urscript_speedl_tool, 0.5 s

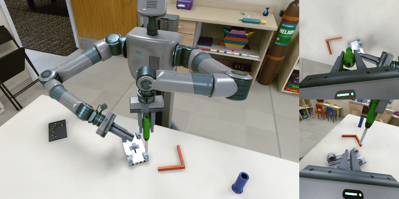R -88 794 680, 85 49 -20, -20 -4 -98, 10. L -10 651 606, 0 100 0, -100 0 -9, 36. Base. Camera 889, 0 63 78, 100 -1 0

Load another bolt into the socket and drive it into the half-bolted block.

speedl(in_tool([-0.111, -0.037, -0.155, 0.14, -0.46, -0.81]), a=5) # right
rq_move(236) # right
speedl(in_tool([0.000, 0.001, 0.000, 0.00, 0.00, 0.00]), a=5) # left
rq_move(202) # left
set_base([0.000, 0.000, 0.000])
